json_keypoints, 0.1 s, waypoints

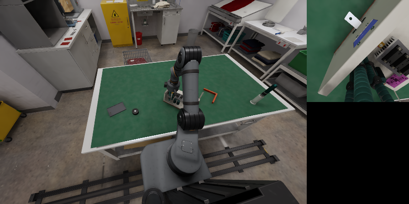R 554 -131 30, 0 0 -100, 59 -81 0, 16. Base. Camera 12 153 766, 58 -13 -80, -22 -98 0
{"arm": {"points": [553.9, -130.6, 149.9, 543.0, -116.2, 30.0, 564.0, -145.0, 29.9]}, "base": [0.0, 0.0, 0.000]}

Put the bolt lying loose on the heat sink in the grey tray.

{"arm": {"points": [553.9, -131.0, 149.0, 547.6, -122.9, 29.0, 559.4, -139.1, 28.9]}, "base": [0.0, 0.3, 0.000]}
